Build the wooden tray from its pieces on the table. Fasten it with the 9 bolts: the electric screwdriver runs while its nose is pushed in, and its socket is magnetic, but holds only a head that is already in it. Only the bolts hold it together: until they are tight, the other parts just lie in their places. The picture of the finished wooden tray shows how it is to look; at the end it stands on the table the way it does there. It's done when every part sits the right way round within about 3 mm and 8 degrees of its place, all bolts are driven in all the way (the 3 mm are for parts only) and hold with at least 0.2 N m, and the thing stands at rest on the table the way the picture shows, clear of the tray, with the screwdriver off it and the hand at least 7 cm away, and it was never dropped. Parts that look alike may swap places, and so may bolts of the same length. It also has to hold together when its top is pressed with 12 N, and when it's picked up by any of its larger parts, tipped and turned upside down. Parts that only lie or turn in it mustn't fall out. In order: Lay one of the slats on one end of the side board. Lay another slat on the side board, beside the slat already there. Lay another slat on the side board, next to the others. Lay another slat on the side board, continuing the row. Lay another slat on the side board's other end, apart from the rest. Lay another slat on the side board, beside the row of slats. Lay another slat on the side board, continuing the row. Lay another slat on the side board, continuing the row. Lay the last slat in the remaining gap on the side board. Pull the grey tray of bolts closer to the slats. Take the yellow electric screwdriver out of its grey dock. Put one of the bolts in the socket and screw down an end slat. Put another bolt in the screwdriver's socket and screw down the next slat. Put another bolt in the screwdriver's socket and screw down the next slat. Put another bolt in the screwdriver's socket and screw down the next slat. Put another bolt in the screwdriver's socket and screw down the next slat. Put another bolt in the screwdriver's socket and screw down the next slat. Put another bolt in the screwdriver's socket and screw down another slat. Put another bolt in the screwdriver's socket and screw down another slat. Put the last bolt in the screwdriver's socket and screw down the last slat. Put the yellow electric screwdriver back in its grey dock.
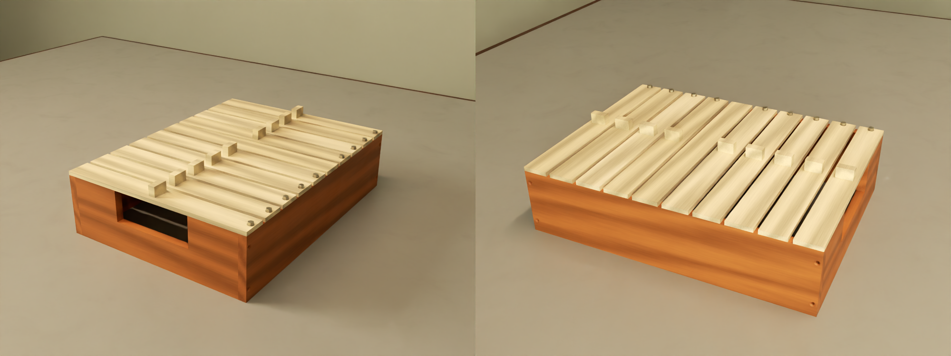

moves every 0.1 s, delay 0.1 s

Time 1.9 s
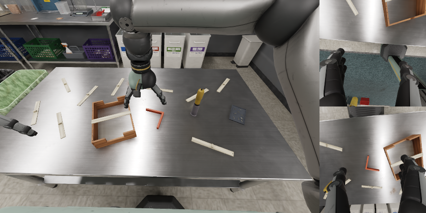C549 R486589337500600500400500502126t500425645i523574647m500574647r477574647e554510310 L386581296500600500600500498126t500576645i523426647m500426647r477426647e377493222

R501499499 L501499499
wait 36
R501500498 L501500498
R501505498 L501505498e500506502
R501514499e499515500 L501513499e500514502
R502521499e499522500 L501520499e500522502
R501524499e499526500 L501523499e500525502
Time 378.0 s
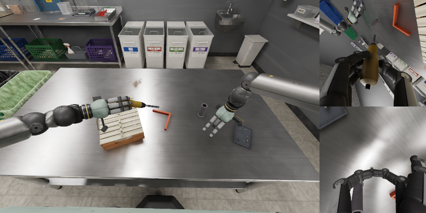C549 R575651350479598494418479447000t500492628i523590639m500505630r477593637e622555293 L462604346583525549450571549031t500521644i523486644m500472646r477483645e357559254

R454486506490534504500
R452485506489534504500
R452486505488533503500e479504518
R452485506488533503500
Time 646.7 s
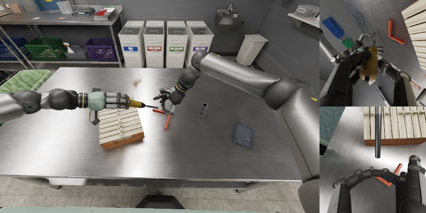C549 R504629358450585484468499595000t500491629i523589640m500505630r477577645e589560314 L462602346586541532448571548030t500519644i523487644m500471646r477486645e359546261

hold
R501499499
hold
hold
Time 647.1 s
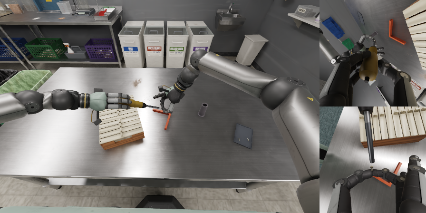C549 R504628359449585484471500596000t500491629i523589640m500505630r477577645e589560314 L462602346586541532448571548030t500519644i523487644m500471646r477486645e359546262

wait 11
Li500505498
hold
hold
L503500498
L505501498
L506501498e502504506
L506501499
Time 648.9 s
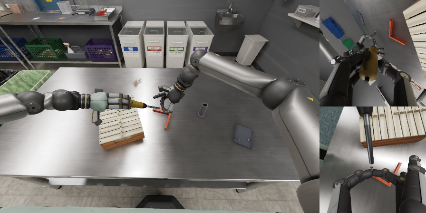C549 R504629359449585484470500596000t500491629i523589640m500505630r477577645e589560314 L463603346586541532448571548030t500519644i523487644m500471646r477486645e360547263

L505502499
R501499498 L506502500
L506501500
L507501500
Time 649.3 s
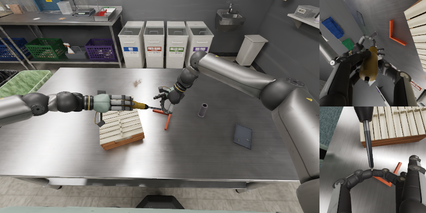C549 R504630359450585484471500596000t500491629i523589640m500505630r477577645e589560314 L465605346586541532448571547030t500519644i523487644m500471646r477486645e360548264

Rm500491494 L506502500
L506503500
L506502500
L506501500
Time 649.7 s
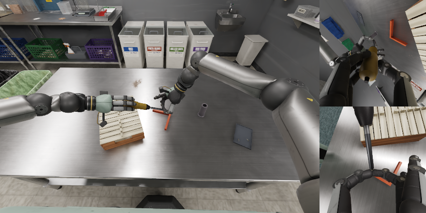C549 R505630359450585484471500596000t500491629i523589640m500505631r477577645e589560314 L467606347586541532448571548030t500519644i523487644m500471646r477486645e361548266

hold
R498497498500500501500
Rm500492495
hold
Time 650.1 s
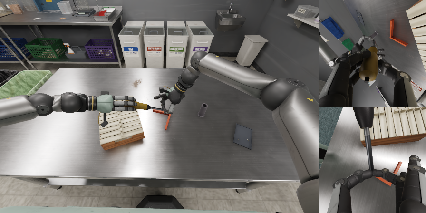C549 R505630359450585484471500596000t500492628i523589640m500505630r477577645e589561314 L467607347586541532448571548030t500519644i523487644m500471646r477486645e361548266

Rt500503498m500494496r500501499
Rt500502499i500502499m500495497r500504498
Ri500504497r500507496 L500498499
R497496498i500504497r500508496 L498496498
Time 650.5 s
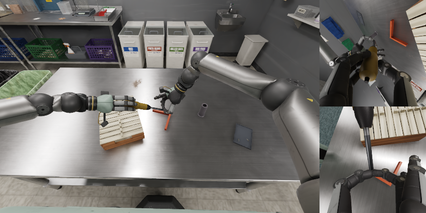C549 R505630359449585484471500596000t500492628i523590639m500505630r477579644e589561314 L467607347586541532448571548030t500519644i523487644m500471646r477486645e361548266

Ri500504497r500507496 L499497498
Rr500505497
Ri500505497r500504498
hold
